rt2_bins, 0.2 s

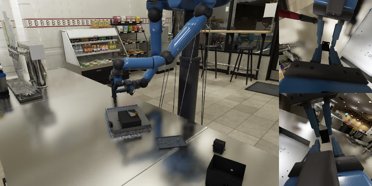R 532 -163 156, 97 -25 -3, -19 -80 58, 41. L 553 -147 185, -17 -57 -81, 19 78 -59, 26. Base. Camera 1241 932 597, -61 -71 -35, -76 65 -3

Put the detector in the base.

0 122 129 128 128 128 128 145 128 128 128 128 128 128 255 128 128 128
